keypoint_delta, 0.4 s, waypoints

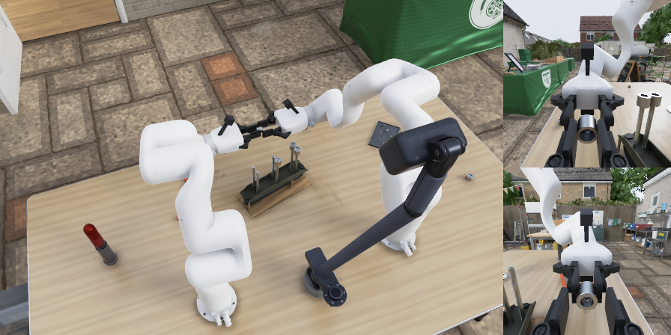R 29 1058 986, -94 0 -35, -35 0 94, 42. L -21 1056 968, 94 0 35, 35 0 -94, 23. Camera 1256, -2 80 61, 100 2 0

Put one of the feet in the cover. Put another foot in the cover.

R500499500486501537514501462 L500500500493500520508500480
